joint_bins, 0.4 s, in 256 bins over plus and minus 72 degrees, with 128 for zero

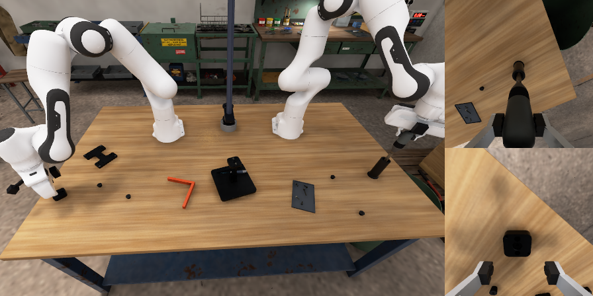R joints -52 30 5 121 -6 29 -170, 458 -778 64, 0 -1 -100, -79 -62 1, 65. L joints -4 -8 -38 137 -7 49 -67, 412 682 259, -1 0 -100, 50 87 0, 36. Camera 991 -105 770, -72 5 -69, 6 100 1

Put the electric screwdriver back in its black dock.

128 128 128 128 128 128 128 206 129 139 127 132 137 115 122 1
